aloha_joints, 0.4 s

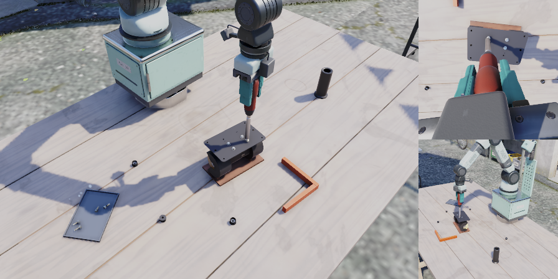R joints 4 26 2 110 -1 44 -10, 446 -50 261, 0 0 -100, 14 -99 0, 34. Camera 879 -612 814, -51 49 -71, 70 71 -1
[0.072, 0.458, 0.032, 1.919, -0.013, 0.768, -0.173, 0.36]

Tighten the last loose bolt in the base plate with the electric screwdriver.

[0.073, 0.455, 0.033, 1.919, -0.011, 0.769, -0.175, 0.00]
